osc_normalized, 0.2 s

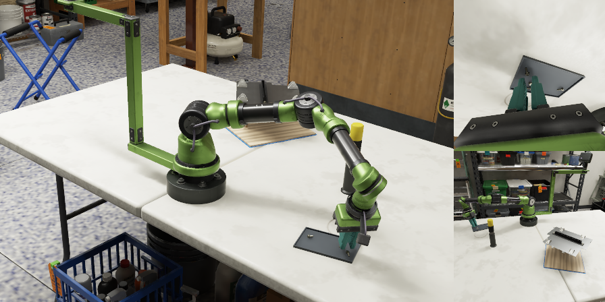R 21 -480 792, 24 28 -93, -75 66 1, 13. Camera -1131 -1054 1618, 69 58 -43, 65 -76 3

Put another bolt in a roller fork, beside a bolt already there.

[0.000, 0.000, -0.012, 0.000, 0.000, 0.000, 0.72]
